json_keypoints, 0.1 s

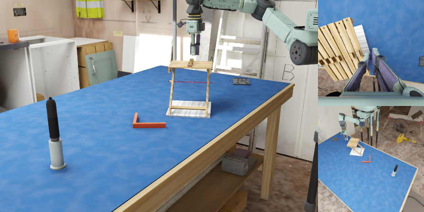R 716 100 244, -1 0 -100, 20 -98 0, 6. Base. Camera -122 1554 529, 56 -77 -32, -81 -58 -1
{"arm": {"points": [717.8, 99.4, 364.2, 713.8, 112.5, 244.3, 719.0, 86.9, 244.2]}, "base": [0.0, 0.0, 0.000]}

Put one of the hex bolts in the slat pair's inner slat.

{"arm": {"points": [727.0, 149.6, 365.9, 722.8, 159.4, 245.9, 729.3, 140.2, 245.8]}, "base": [0.1, 0.1, 0.000]}
